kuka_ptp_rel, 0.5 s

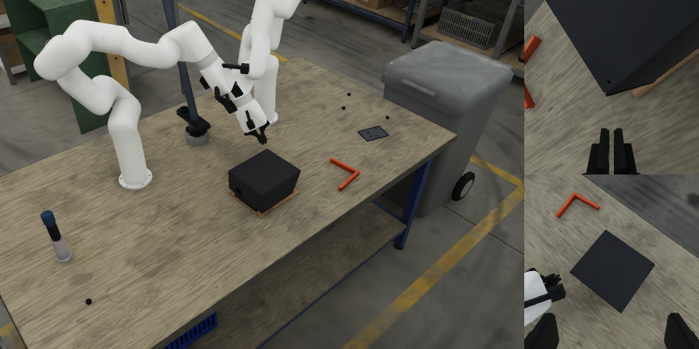R joints 51 -40 -6 137 -8 51 8, 359 -66 388, 41 34 -85, 64 -77 0, 89. L joints 65 -24 -7 164 -58 43 65, 298 107 125, 56 11 -82, -49 -76 -43, 4. Camera 1377 -847 1172, -57 50 -65, 66 75 1

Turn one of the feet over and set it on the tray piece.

R: GRIP(89.0)
L: PTP_REL {A1 -6.54, A2 -5.25, A3 -1.69, A4 3.26, A5 11.89, A6 12.65, A7 17.75}
L: GRIP(9.9)
